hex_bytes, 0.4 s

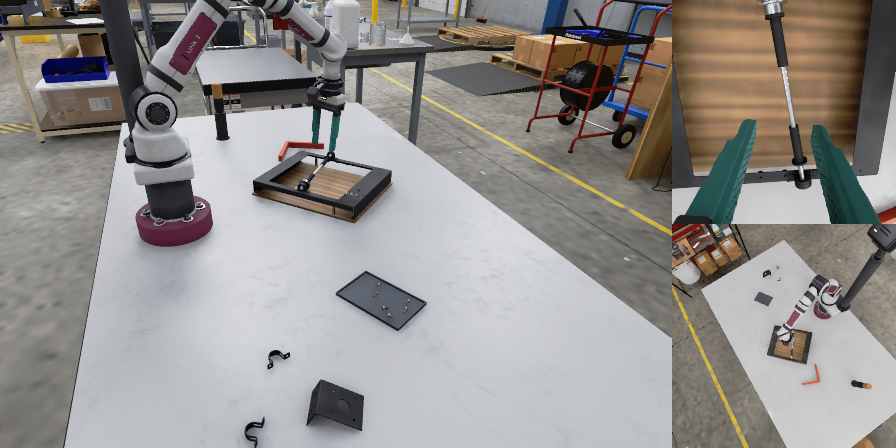R -27 443 1153, -9 100 3, -83 -9 55, 45. Camera 575, 1 52 86, 100 -1 0

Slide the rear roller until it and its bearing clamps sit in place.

7A28C87C59127E04F76FA
